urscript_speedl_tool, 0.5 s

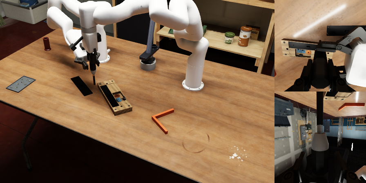R -244 840 1420, 51 22 -84, 86 0 52, 55. L -238 792 1405, 0 100 1, -51 -1 86, 30. Camera 1049, 0 58 81, 100 0 0

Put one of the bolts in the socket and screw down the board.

speedl(in_tool([0.030, -0.111, -0.114, -0.03, 0.13, -0.34]), a=5) # right
rq_move(209) # right
speedl(in_tool([0.000, -0.001, 0.000, 0.00, 0.00, 0.00]), a=5) # left
rq_move(255) # left
